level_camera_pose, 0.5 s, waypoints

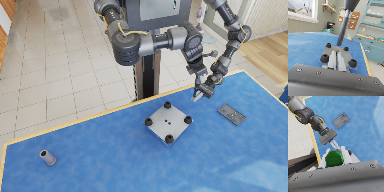R 269 609 642, 41 91 11, 27 0 -96, 32. L 269 775 646, -73 6 -68, -68 0 73, 4. Base. Camera 929, -2 75 66, 100 2 0
R567652411541591511527500404032 L567694411427506432432500573004 B500500500

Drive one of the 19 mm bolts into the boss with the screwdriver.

R567655411541591511527500404000 L567694412427506432432500573006
